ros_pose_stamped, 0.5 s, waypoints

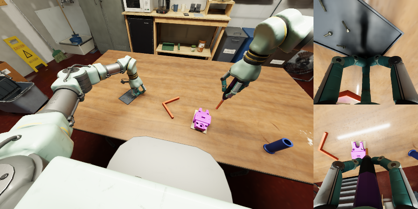R 510 -229 223, 1 2 -100, -70 -72 -2, 26, tips 0 -18 146, 19 12 147, -19 12 146. L 611 261 4, 2 -12 -99, 81 59 -6, 0, tips 0 9 131, 6 -3 130, -6 -3 130. Base. Camera 101 16 559, 61 14 -78, 22 -98 0
right_pose: {position: {x: 0.5101, y: -0.2287, z: 0.2231}, orientation: {x: -0.926, y: 0.376, z: -0.002, w: 0.010}}
right_gripper: {position: 0.0259}
right_thumb: {thumb_x: 0.0000, thumb_y: -0.0178, thumb_z: 0.1461}
right_index: {index_x: 0.0195, index_y: 0.0123, index_z: 0.1467}
right_middle: {middle_x: -0.0188, middle_y: 0.0116, middle_z: 0.1462}
left_pose: {position: {x: 0.6110, y: 0.2611, z: 0.0038}, orientation: {x: 0.452, y: 0.890, z: -0.051, w: 0.034}}
left_gripper: {position: 0.0000}
left_thumb: {thumb_x: 0.0000, thumb_y: 0.0090, thumb_z: 0.1309}
left_index: {index_x: 0.0060, index_y: -0.0027, index_z: 0.1298}
left_middle: {middle_x: -0.0063, middle_y: -0.0028, middle_z: 0.1304}
base: {forward: 0.0000, left: 0.0000, turn_left: 0.000}

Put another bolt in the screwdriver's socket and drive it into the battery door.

right_pose: {position: {x: 0.5096, y: -0.2286, z: 0.2245}, orientation: {x: -0.926, y: 0.376, z: -0.002, w: 0.010}}
right_gripper: {position: 0.0112}
right_thumb: {thumb_x: 0.0030, thumb_y: 0.0032, thumb_z: 0.1350}
right_index: {index_x: -0.0195, index_y: -0.0057, index_z: 0.1167}
right_middle: {middle_x: 0.0162, middle_y: -0.0034, middle_z: 0.1222}
left_pose: {position: {x: 0.6114, y: 0.2622, z: 0.0103}, orientation: {x: 0.452, y: 0.890, z: -0.050, w: 0.035}}
left_thumb: {thumb_x: 0.0000, thumb_y: 0.0050, thumb_z: 0.1289}
left_index: {index_x: 0.0015, index_y: -0.0009, index_z: 0.1280}
left_middle: {middle_x: -0.0004, middle_y: 0.0001, middle_z: 0.1276}
base: {forward: 0.0000, left: -0.0001, turn_left: 0.000}
